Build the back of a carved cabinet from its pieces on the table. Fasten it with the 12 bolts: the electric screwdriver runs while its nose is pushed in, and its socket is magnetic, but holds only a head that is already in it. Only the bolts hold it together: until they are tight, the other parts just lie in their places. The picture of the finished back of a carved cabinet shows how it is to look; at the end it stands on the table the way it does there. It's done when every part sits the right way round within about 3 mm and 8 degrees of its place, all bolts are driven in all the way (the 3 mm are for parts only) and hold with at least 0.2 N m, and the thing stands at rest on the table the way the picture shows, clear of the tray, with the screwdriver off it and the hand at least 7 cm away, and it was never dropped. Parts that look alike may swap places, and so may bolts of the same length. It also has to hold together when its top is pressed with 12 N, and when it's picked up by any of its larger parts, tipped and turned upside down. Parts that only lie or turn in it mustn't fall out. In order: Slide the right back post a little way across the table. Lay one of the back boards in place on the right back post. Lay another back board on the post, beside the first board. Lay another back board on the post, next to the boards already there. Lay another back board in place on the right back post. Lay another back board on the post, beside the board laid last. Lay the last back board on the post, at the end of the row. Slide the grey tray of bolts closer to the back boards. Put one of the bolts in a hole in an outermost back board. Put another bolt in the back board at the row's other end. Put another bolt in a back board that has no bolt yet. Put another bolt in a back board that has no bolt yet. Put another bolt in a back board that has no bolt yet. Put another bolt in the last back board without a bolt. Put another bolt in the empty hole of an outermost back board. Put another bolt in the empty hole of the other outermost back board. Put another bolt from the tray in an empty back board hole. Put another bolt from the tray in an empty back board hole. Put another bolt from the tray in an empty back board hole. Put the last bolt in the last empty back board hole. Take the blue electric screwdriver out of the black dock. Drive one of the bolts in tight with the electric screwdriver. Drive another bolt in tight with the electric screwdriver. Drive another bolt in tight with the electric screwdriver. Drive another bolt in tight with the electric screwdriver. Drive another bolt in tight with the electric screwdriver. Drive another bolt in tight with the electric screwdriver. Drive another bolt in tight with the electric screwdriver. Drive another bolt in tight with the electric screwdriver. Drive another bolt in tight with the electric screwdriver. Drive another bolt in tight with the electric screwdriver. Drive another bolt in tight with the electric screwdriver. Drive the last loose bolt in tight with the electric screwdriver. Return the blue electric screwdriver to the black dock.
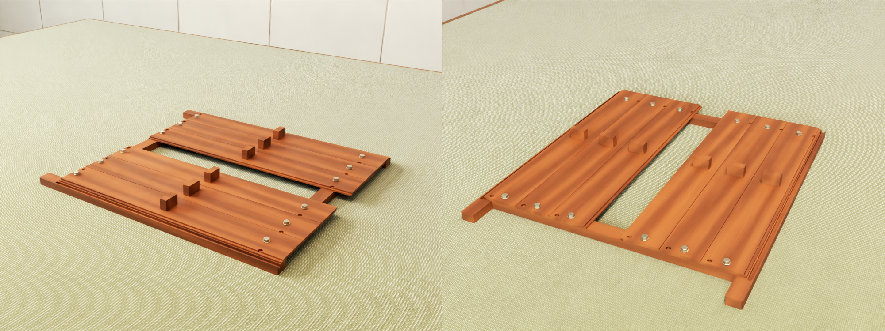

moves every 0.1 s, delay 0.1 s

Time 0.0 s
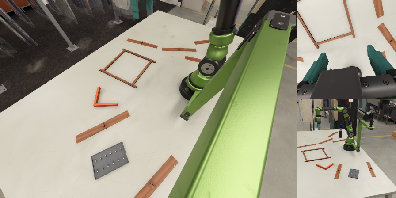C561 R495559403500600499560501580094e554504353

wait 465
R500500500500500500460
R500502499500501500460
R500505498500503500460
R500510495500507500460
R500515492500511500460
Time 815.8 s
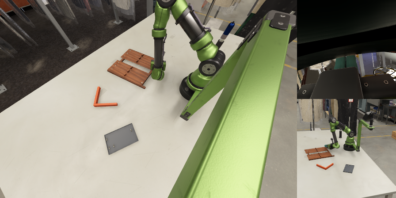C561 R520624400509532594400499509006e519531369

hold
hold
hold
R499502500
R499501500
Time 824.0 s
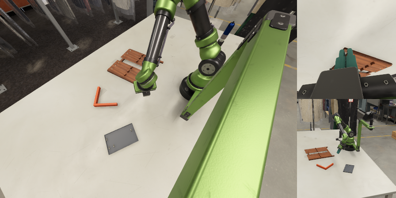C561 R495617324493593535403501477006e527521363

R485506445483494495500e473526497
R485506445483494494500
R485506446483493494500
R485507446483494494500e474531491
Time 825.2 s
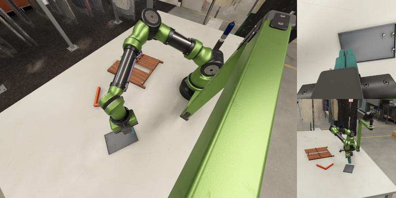C561 R481623272510598482410502457006e502548353

R500500500
hold
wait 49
R500502500
R500505500
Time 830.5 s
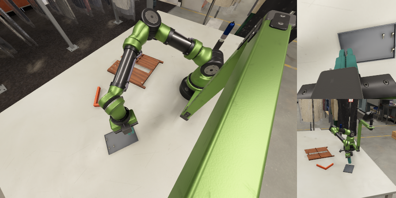C561 R481623272510598482410501457006e502548353

R501510499
R501514499
R501515500500501500500
R500513500
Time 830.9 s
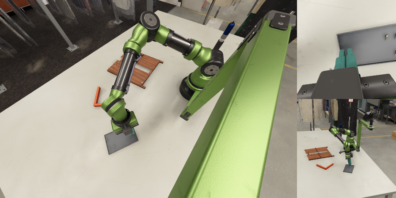C561 R481628272510598482410501457006e501550352

R500509500
R500505500
R500503500
hold
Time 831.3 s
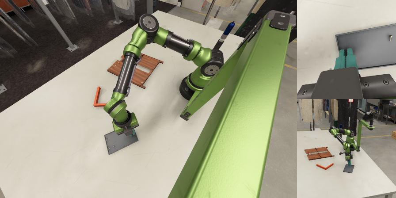C561 R481631272510598482409501458006e501552352

hold
R500501500500500500494
hold
hold
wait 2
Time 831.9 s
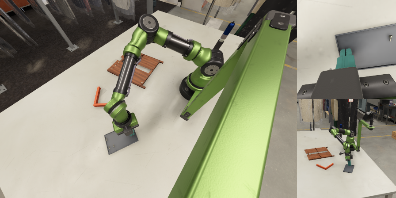C561 R481631272510598482409501458002e501552352

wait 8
R500499500
R500496499
R499494498
R498495496
R498499496500499500500
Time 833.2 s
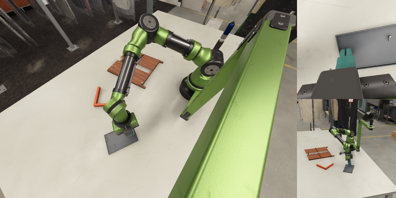C561 R481630271510598482409501458002e501551352

R498503497
R499505499
R500505500
R500503500
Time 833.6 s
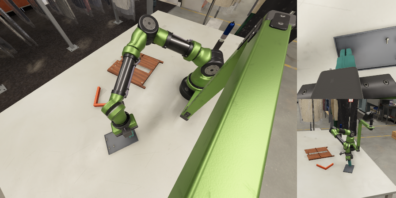C561 R481630270510598482410502457002e500552350

hold
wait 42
R500500500500500500514
R500500500500500500508
hold
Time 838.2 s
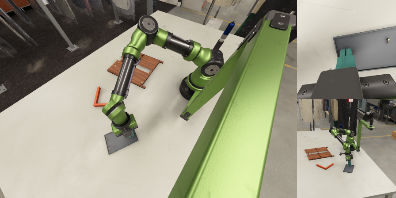C561 R481631270510598482410501457002e500552350

hold
hold
hold
R500499500
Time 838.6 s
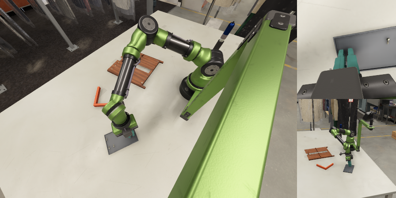C561 R481631270510598482410501457009e500552350

R500496500
R500491500501500501500
R500487501504500502500e503491496
R500486501506500503500
